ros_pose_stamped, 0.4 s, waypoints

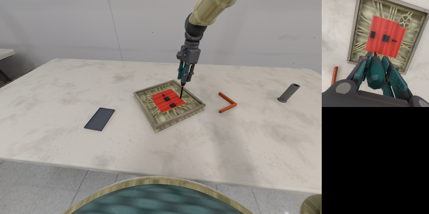R 699 -56 932, -4 6 -100, 84 55 0, 27. Base. Head 6 44. Camera 132 5 1258, 71 8 -70, 11 -99 0
pose: {position: {x: 0.6986, y: -0.0556, z: 0.9319}, orientation: {x: -0.474, y: -0.880, z: -0.018, w: 0.034}}
gripper: {position: 0.0270}
base: {forward: 0.0000, left: 0.0000, turn_left: 0.000}
head: {pan: 0.109, tilt: 0.775}

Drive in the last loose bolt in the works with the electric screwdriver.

pose: {position: {x: 0.6986, y: -0.0532, z: 0.9294}, orientation: {x: -0.475, y: -0.879, z: -0.013, w: 0.031}}
gripper: {position: 0.0013}
base: {forward: 0.0001, left: 0.0000, turn_left: 0.000}
